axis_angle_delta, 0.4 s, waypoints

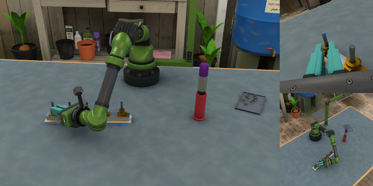R 383 -268 55, -53 -82 -21, -84 54 -4, 12. Camera 1293 145 668, -86 -10 -50, -11 99 -1

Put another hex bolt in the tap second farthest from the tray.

position: 7.3 13.5 2.1; rotation: 0.63 0.13 0.77 26.7; gripper: 1.5
